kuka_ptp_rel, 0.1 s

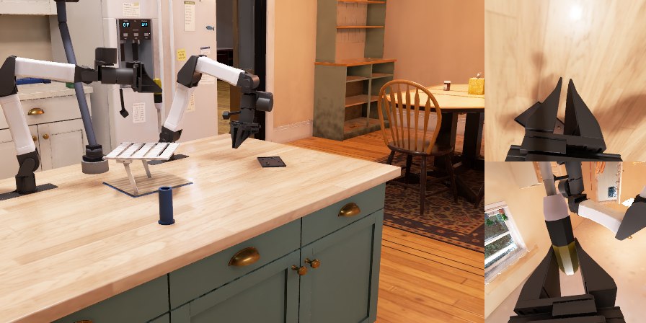R joints 62 -11 110 -5 91 0, 277 106 324, 48 87 -7, -88 48 0, 27. L joints -22 22 85 77 81 69, 395 366 102, -1 -17 -99, -100 -2 2, 11. Camera 1772 -1031 548, -67 70 -25, 72 69 0

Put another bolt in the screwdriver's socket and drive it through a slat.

R: GRIP(17.5)
L: PTP_REL {A1 -1.77, A2 1.52, A3 -1.02, A4 -1.48, A5 2.29, A6 -1.46}
